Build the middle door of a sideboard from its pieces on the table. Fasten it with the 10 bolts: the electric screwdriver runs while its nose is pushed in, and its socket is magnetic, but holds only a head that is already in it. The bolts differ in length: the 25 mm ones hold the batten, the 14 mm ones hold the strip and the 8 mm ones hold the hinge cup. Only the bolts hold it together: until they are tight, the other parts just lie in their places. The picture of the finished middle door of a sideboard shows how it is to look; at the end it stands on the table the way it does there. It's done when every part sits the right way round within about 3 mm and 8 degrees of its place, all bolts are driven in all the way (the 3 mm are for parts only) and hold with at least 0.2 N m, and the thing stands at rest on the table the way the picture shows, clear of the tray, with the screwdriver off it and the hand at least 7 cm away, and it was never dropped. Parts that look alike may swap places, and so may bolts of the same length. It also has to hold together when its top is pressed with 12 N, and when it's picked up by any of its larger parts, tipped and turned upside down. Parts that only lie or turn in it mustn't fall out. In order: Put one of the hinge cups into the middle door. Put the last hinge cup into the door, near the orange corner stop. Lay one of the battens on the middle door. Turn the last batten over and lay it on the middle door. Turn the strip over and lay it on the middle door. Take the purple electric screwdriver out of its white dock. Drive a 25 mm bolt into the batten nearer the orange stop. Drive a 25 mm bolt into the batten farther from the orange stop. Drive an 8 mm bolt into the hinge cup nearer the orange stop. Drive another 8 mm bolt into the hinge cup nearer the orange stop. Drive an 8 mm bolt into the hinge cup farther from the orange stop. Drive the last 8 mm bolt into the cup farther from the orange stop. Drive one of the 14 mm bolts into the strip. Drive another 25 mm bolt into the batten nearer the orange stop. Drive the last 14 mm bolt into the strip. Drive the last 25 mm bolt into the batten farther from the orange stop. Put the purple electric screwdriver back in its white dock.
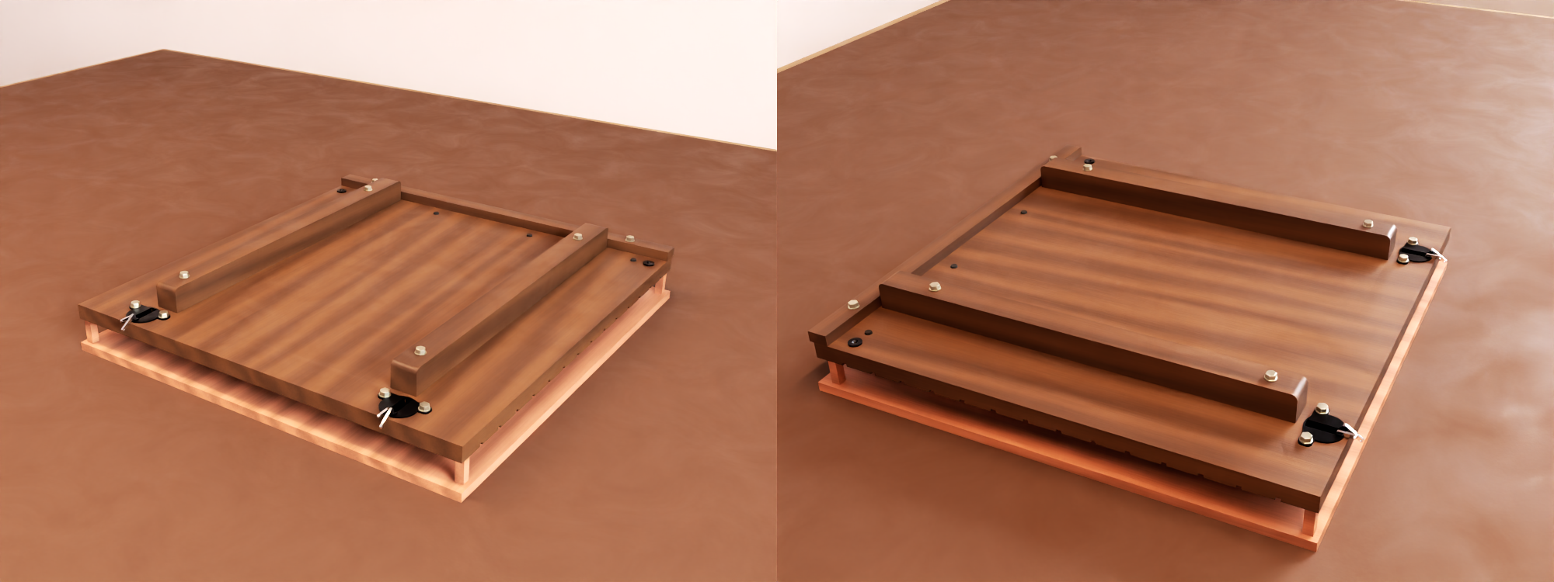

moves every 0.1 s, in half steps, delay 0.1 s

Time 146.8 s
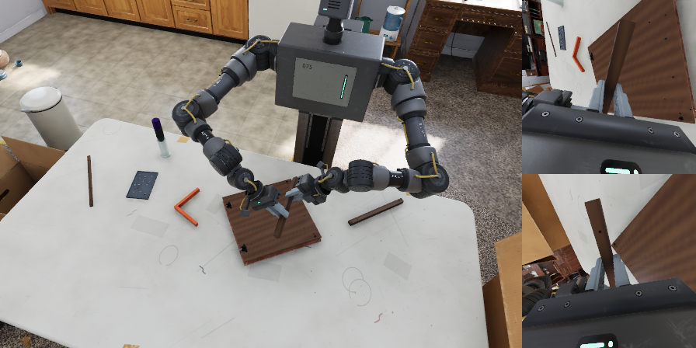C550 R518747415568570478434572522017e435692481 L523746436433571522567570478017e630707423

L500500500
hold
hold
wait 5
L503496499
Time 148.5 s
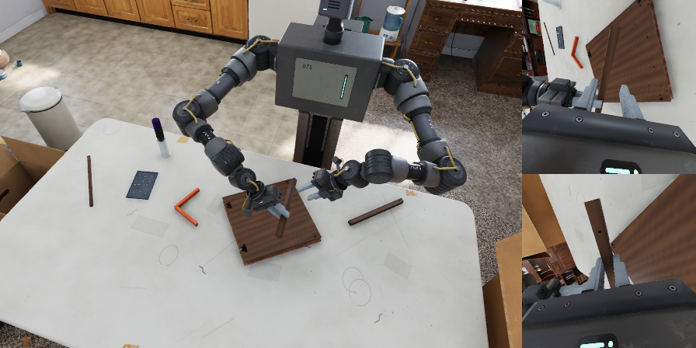C550 R519748416566572480428569512017e436691480 L537736432437575520571566475040e639698421

R517526512465442539500 L587476478488506479500e545416492
R518528513463436542500 L592484476487508476500e550406496
R517528510466434541500 L598492474487508474500e549410503
R517530512471430539500 L600502473488508473500e546418510
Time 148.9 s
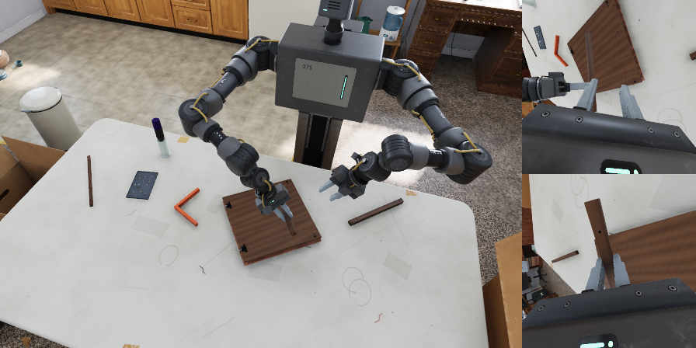C550 R522754418552584484418544464017e443685473 L556731427450585516578552466040e649682420

R517526512473426540500e564456457 L598508474489508475500e542426515
R517528512477424540500 L598520474489508475500e537436515
R517526512481426537500 L599530477487508474500e531448514
R518532515486424535500 L596544478488508473500e523466513
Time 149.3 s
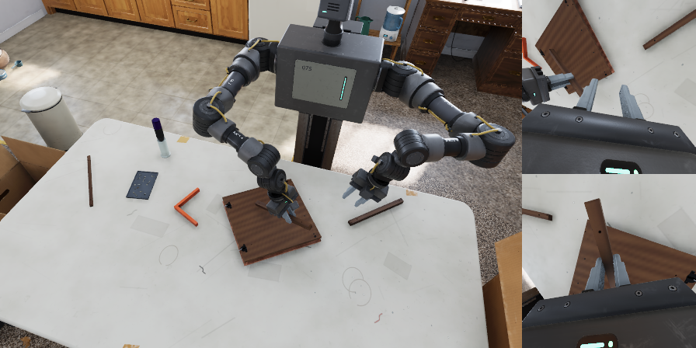C550 R526759421533594491443512419017e455676465 L576734422467594511584535458040e659667423

R518530515489420534500 L590548477490510473500e517476510
R514528513494420532500 L582548476491508476500e510482507
R515524511497424530500e588480476 L574548477489508475500e504484502
R514526513499434526500 L569554483491508476500e495490498
